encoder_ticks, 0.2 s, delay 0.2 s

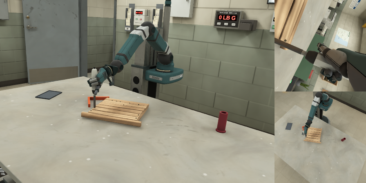R joints 88 47 84 -29 -72, 56 -787 154, -55 -76 -35, 78 -62 11, 0, tips 65 96 79, 21 32 68, 4 33 60. Torso joints 508. Base. Camera 977 -1580 501, -57 77 -29, 79 60 6
3053,2584,3005,1720,1229,0,65,96,79,21,32,68,4,33,60,508,0,0,2048

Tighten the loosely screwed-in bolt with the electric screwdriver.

3053,2589,3005,1714,1227,0,64,95,79,22,34,63,5,38,54,508,0,0,2048
